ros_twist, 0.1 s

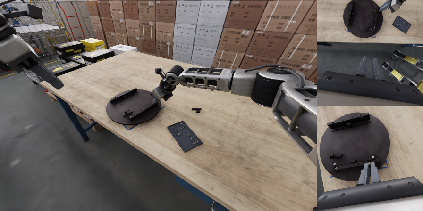R 631 -122 80, 45 28 -85, 54 -84 1, 6. L 477 185 307, 18 -29 -94, -85 -52 0, 16. Base. Head -13 40. Camera 123 -19 477, 75 -17 -64, -22 -97 0

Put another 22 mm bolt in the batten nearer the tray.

right_twist: {linear: {x: 0.000, y: 0.000, z: 0.000}, angular: {x: 0.03, y: 0.02, z: -0.01}}
right_gripper: {position: 0.000}
left_twist: {linear: {x: 0.000, y: 0.000, z: 0.000}, angular: {x: 0.00, y: 0.00, z: 0.00}}
left_gripper: {position: 0.016}
cmd_vel: {linear: {x: 0.000, y: 0.000}, angular: {z: 0.00}}
head: {pan: 0.00, tilt: 0.00}
